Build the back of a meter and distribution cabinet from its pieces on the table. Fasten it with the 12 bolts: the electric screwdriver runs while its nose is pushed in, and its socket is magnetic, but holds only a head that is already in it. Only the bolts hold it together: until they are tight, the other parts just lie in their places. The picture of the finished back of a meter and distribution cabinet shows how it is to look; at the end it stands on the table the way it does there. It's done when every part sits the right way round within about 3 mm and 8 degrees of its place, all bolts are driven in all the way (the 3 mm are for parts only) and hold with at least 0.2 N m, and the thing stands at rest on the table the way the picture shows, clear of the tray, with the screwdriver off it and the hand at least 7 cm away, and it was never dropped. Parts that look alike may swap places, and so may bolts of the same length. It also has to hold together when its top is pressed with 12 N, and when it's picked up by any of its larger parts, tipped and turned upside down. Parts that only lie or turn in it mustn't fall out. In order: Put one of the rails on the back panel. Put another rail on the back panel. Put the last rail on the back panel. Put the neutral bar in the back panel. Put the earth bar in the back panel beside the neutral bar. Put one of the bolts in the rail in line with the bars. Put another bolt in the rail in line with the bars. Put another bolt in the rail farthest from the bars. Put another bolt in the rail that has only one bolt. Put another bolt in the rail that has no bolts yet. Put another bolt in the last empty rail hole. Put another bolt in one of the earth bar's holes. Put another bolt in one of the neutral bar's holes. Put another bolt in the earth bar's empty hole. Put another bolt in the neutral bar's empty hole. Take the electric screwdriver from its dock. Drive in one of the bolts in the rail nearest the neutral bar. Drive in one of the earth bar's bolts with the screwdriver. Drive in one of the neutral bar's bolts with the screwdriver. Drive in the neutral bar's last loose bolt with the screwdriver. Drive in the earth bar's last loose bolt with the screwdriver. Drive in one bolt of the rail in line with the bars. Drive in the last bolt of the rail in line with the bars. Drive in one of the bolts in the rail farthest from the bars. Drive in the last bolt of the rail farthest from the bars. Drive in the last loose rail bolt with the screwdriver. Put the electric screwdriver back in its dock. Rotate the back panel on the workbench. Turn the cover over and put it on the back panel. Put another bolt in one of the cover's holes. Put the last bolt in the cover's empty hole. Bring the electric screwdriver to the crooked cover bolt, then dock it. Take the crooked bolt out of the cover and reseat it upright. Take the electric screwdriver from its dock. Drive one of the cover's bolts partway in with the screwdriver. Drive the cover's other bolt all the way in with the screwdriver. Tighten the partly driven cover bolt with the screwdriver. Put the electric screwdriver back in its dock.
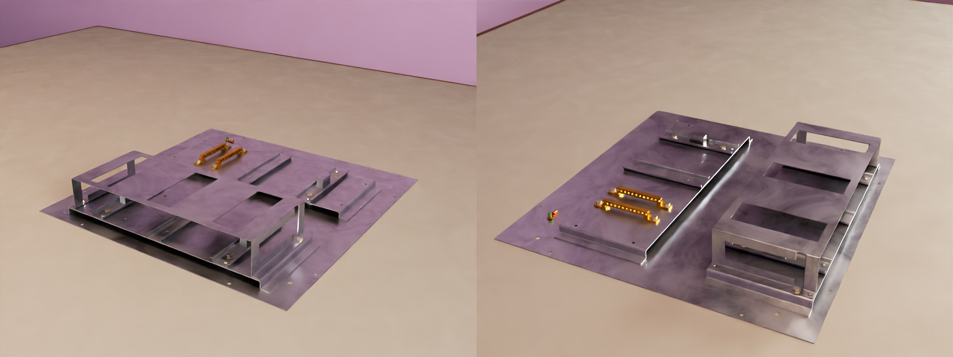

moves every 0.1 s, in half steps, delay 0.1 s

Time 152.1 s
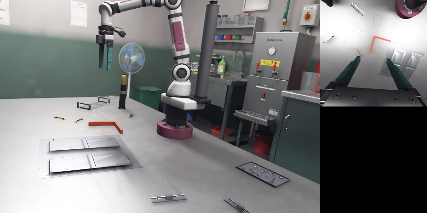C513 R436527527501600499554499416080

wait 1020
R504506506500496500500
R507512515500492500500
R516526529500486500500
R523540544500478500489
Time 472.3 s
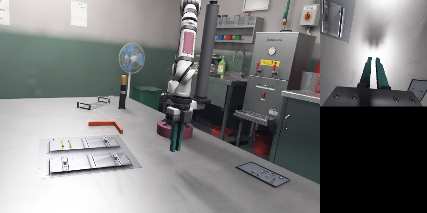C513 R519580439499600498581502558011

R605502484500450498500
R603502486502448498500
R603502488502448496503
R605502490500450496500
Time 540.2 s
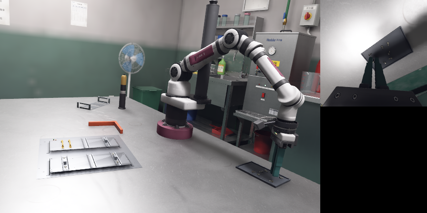C513 R600587429500600501509499600006

R418476498500496502500
R410482499502496502500
R404488499502496502500
R402496497
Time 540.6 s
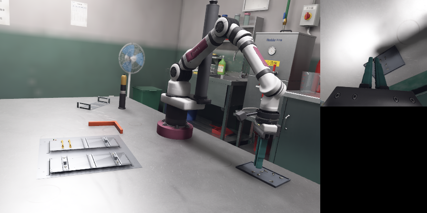C513 R583582428501600501506499600006

R402506497500498504500
R402510499500496504500
R404516499
R408526497500496502500
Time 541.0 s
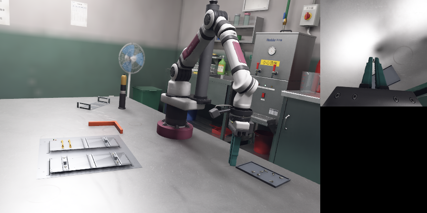C513 R562582428501600500504499600006

R418532498
R432534499
R452532498
R472528500500498502500
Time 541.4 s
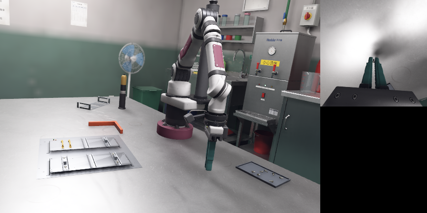C513 R545588428501600501502499600006

R488522499
R498514498
R500508500500500502500
R502504500
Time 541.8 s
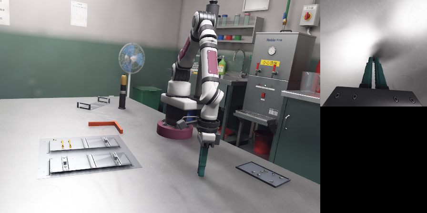C513 R541593427500600501502499600006

R502502500
hold
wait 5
R500500500500500500506
hold
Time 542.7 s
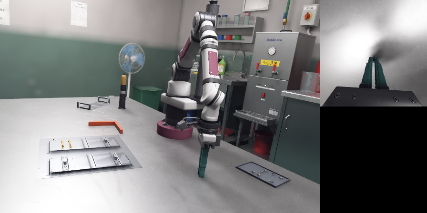C513 R541594427499600501502499600006

hold
hold
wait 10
R500496500
R500492500
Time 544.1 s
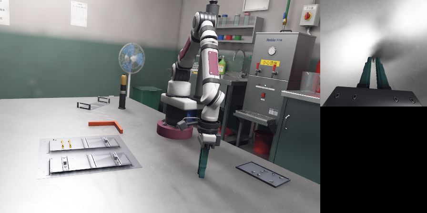C513 R541594427499600501502499600012

R500490500
R502486500500500506500
R502480500501500516500
R504478500502500528500
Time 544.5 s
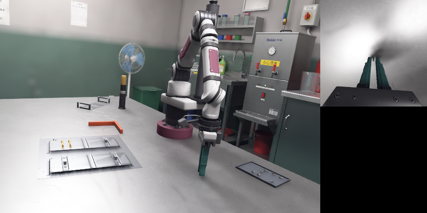C513 R542592427498600500502500600012

R508478503501500542500
R512480501500500554503
R512482499499500564500
R512488501499500568500
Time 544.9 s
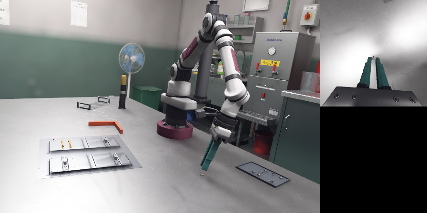C513 R542588428474596501502499600012

R514494501499500570500
R516500499501500570503
R516508499501500566497
R514514501500500560500
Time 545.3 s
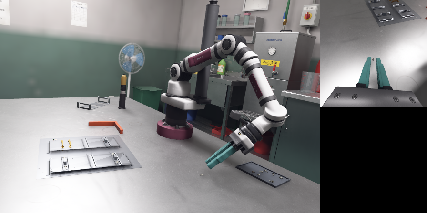C513 R545586427425567501502501600015

R510518501500500550500
R504520502501500536500
R498520502500498522500
R496514502501498512500
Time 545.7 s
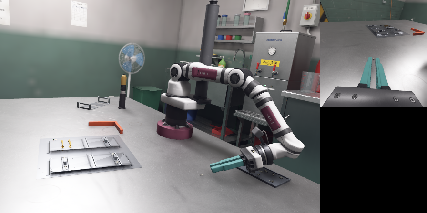C513 R547589427406535501502502600010

R496506500
R496502500
hold
hold
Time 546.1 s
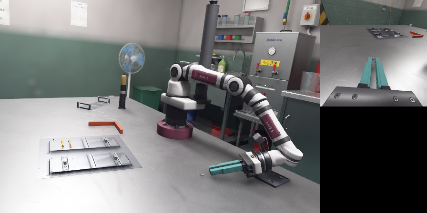C513 R546591428405530500501501600010

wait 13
R498500500
R496502500500502500500
R492506499
R486508499500502500500
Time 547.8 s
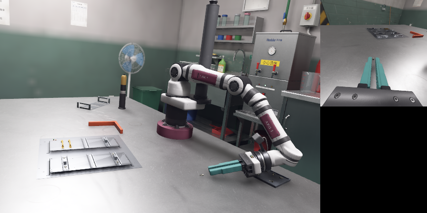C513 R546591428405530501501501600010

R484508499500502500500
R484508501500502500500
R486508501
R490506499
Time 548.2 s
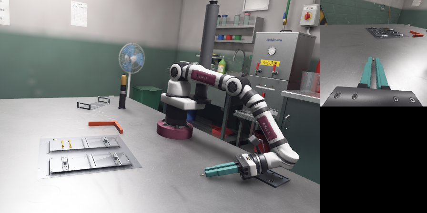C513 R542593427405530502503501600010

R494504500
hold
hold
R498502500
hold
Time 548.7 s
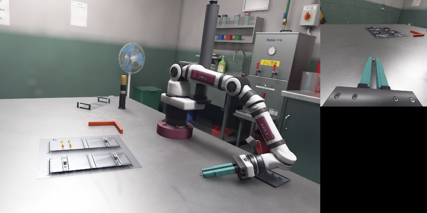C513 R541594427405530503503501600010

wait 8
R500500500500500500490
hold
hold
hold
hold
hold
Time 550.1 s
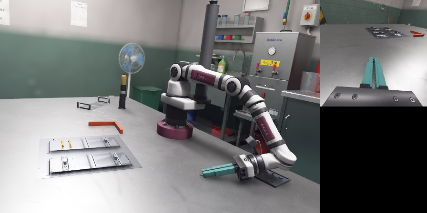C513 R541594427405530503503501600004

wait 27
R500498500
R502496500
R502490502
R502480502
R498474504504502498500
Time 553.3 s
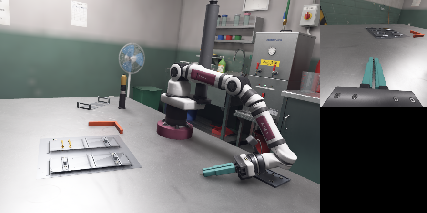C513 R541592428405530502503501600004

R487472511513506493500
R472474522521510488500
R451476532532514480500
R435478543538518473500
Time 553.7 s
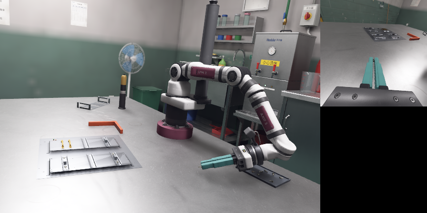C513 R539587430407535508506493600004

R426480555541520465500
R421482560539520459500
R419486560535518454500
R420488556530518452500
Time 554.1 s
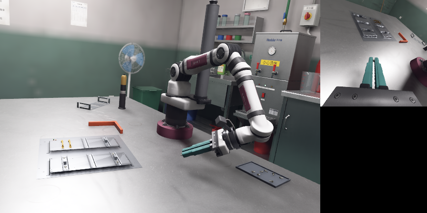C513 R523582441421552532512462592004

R420488554522518449500
R420490552512516449500
R422492552506514452500
R424494551499514454500
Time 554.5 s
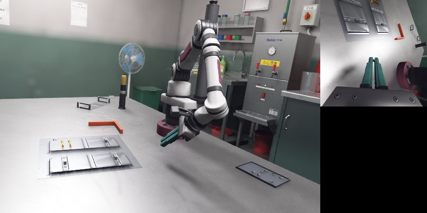C513 R507579453450570550505445583004

R424496549491514455500
R424498545485514461500
R423500540478512466500
R419500538474512472500
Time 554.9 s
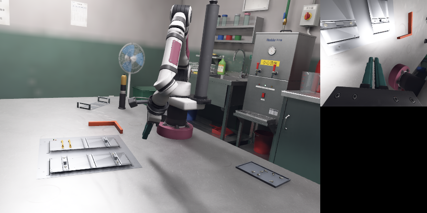C513 R491578464482585549496450586004

R415498538472514478500
R411500538469514484500
R411504538467516492500
R413506540468516498500
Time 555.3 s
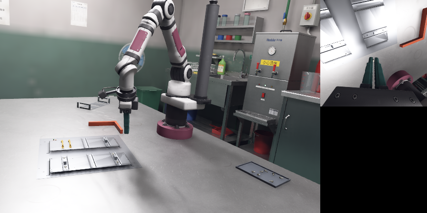C513 R473578472504596529498471596004

R417510536470514504500
R426516531475514506500
R446522526481512507500
R465526517487508507500
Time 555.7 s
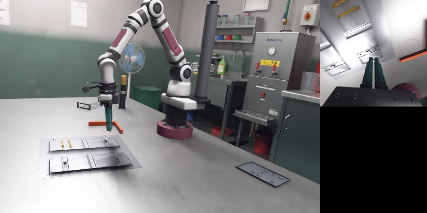C513 R456581479507600506509493599004

R481528509
R492522501
R498512498
R500504498
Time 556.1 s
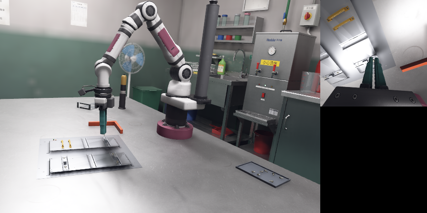C513 R451586481505600500513499599004

hold
hold
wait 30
R500504500
R500506500
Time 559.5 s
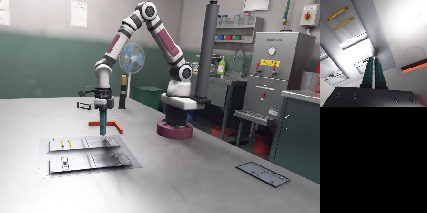C513 R451587481504600500513499599004

R500508500
R500510500500500502500
R500508500
R500506500
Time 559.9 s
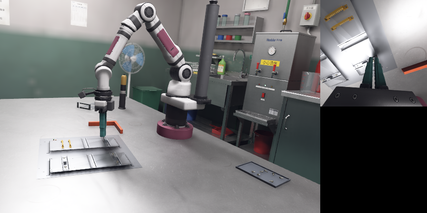C513 R451589481504600500513499599004

R500504500
R500502500
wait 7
R500502500
hold
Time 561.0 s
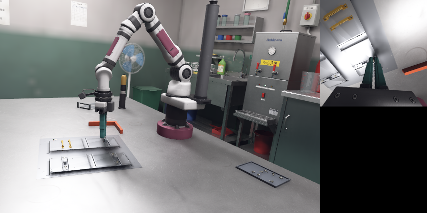C513 R451589481504600500513499599004

R500502500
R500502500
R500504500
R498504498
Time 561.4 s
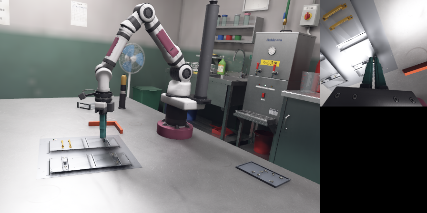C513 R451590481504600500513499599004

R498504500500510500500
R500502500500524500500
R500502502500534502500
R502502502500538502500
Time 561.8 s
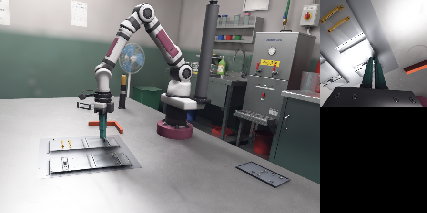C513 R451590481504600500521499598004

R502502502500538500500
R500502504500538498500
R500502502500538498500
R500502502500538500500
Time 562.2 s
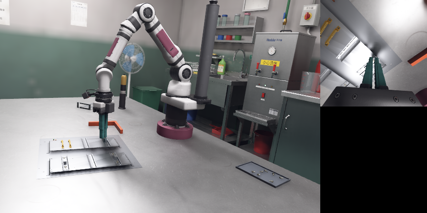C513 R451590480504600499548499588004

R500502502500538502500
R500502502500536500500
R500502500500536500500
R502502502500538500500
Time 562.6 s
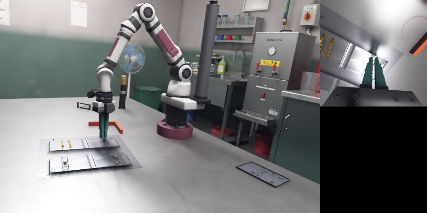C513 R451590480503600498568500573004

R502502502500538500500
R502502502500538500500
R502502500500538500500
R502502500500536498500
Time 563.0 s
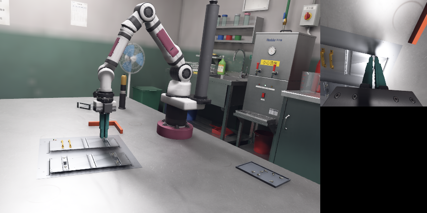C513 R451590480502600497588500548004

R502502500500536498500
R502502500500538500500
R502502500500538500500
R502502500500536498500
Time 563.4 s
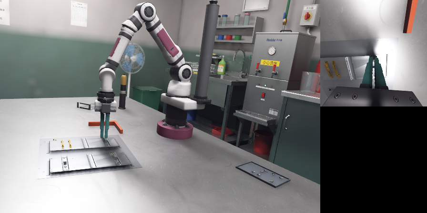C513 R451590480501600496598500522004

R502502500500536500500
R502502500500538500500
R502502500500538500500
R502502500500536498500
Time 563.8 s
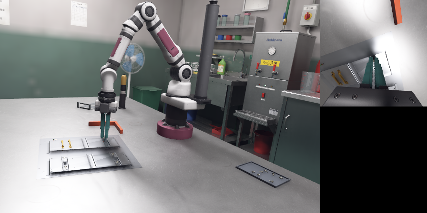C513 R450590480500600496600500494004

R500502500500526498500
R500502500500512500500
hold
hold
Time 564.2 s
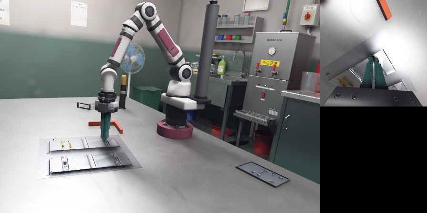C513 R450590480500600496597499474004

hold
hold
hold
hold
R500500500500500500500
R500498500
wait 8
R500500500
hold
R500500500500500500514
R500500500500500500509
hold
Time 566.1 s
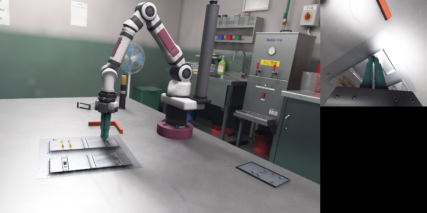C513 R450590480500600496597499474007

hold
hold
hold
hold
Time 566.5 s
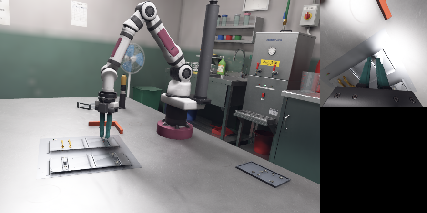C513 R450590480500600496597499474013

hold
hold
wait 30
R500498500
R500494500
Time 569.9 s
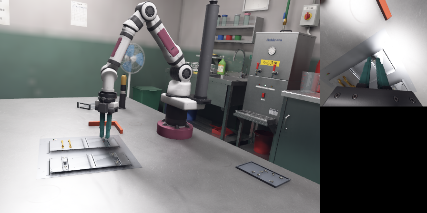C513 R450590480500600496597499474013

R500486500
R500476498
R505470492500498500500
R511468481500494500500
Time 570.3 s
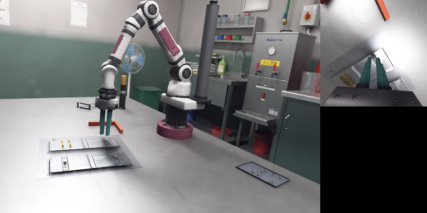C513 R450586479499600496597500475013

R519470463500488500500
R528476444500482500500
R537484429500478498500
R544488423500474498500
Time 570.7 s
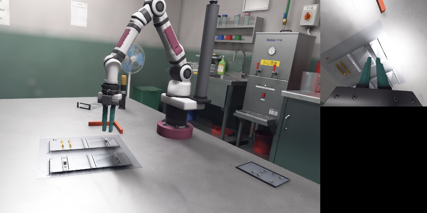C513 R455580470499600497599500485013

R550490421500472500500
R558492424500472500500
R565494429498472498503
R571496431498474498500
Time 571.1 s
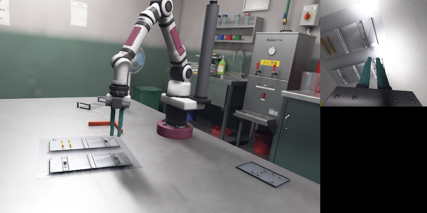C513 R467578454499600498600501505013

R575496435498474498496
R577494440498472498500
R580494444498472498500
R586496448500472498500
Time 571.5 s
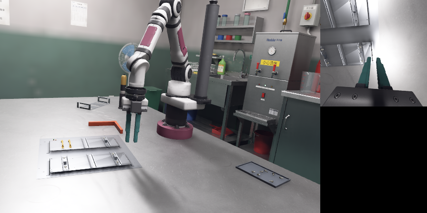C513 R484577440500600498597501525012

R590500453500472498500
R591502459498472498500
R593504465498474498500
R593502469500474498500
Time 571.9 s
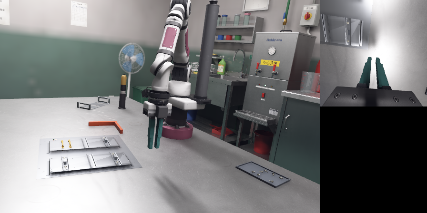C513 R503577431499600499589501545012

R594502473500474498503
R596506477500474498500
R598508483500474496497
R597506489500474496500
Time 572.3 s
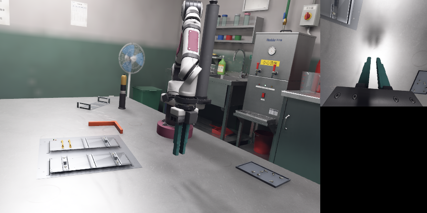C513 R524577426499600500579501561015

R599508493500476498500
R604508498500476498500
R604506502500474498500
R600504507500474498500
